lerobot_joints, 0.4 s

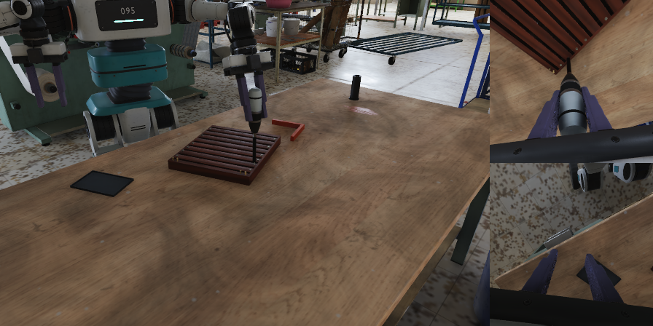R joints 75 70 -61 126 -85 105 -104, 351 -301 208, 0 0 -100, 35 94 0, 51. L joints 92 20 -89 54 -101 76 -146, 698 185 192, 34 0 -94, 0 100 0, 37. Torso joints 345. Base. Camera 1524 -322 559, -77 44 -47, 49 87 0
{"right_j1.pos": 75.2, "right_j2.pos": 70.3, "right_j3.pos": -61.0, "right_j4.pos": 126.3, "right_j5.pos": -85.1, "right_j6.pos": 104.9, "right_j7.pos": -104.4, "right_grip.pos": 40, "left_j1.pos": 92.3, "left_j2.pos": 20.5, "left_j3.pos": -89.2, "left_j4.pos": 53.6, "left_j5.pos": -100.6, "left_j6.pos": 75.6, "left_j7.pos": -145.6, "left_grip.pos": 29, "t1.pos": 344.8, "forward.pos": 0.0, "left.pos": 0.0, "turn_left.pos": 0.0}

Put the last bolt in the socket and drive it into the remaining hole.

{"right_j1.pos": 75.2, "right_j2.pos": 70.3, "right_j3.pos": -61.0, "right_j4.pos": 126.3, "right_j5.pos": -85.1, "right_j6.pos": 104.9, "right_j7.pos": -104.4, "right_grip.pos": 40, "left_j1.pos": 91.7, "left_j2.pos": 20.3, "left_j3.pos": -89.4, "left_j4.pos": 53.4, "left_j5.pos": -100.9, "left_j6.pos": 75.1, "left_j7.pos": -145.6, "left_grip.pos": 0, "t1.pos": 344.9, "forward.pos": 0.0, "left.pos": 0.0, "turn_left.pos": 0.0}
